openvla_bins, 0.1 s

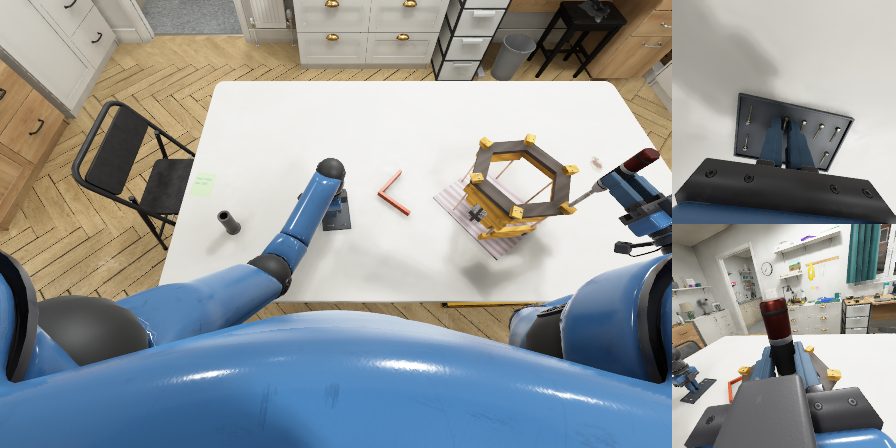R 605 -100 579, -36 -84 40, 93 -32 15, 29. L -14 -41 921, 0 44 90, -13 -89 43, 11. Base. Head 0 64. Camera 826, 0 -44 -90

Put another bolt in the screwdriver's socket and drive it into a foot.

127 129 129 128 128 128 0 128 128 128 128 128 128 20 128 128 128 128 128
